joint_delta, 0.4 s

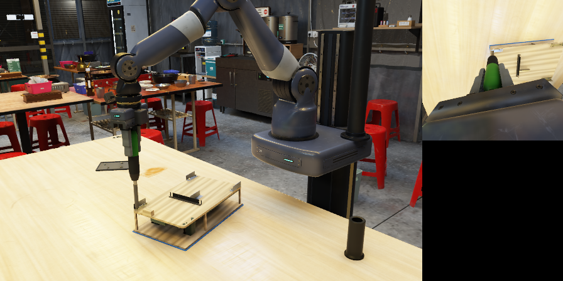R joints 12 48 70 0 63 47, 583 -112 1008, 1 0 -100, -86 -51 -1, 30. Torso joints 588. Base. Camera 1016 822 1332, -57 -77 -29, -79 61 -3

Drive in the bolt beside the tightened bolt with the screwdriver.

R499499505499494559470 B500500500
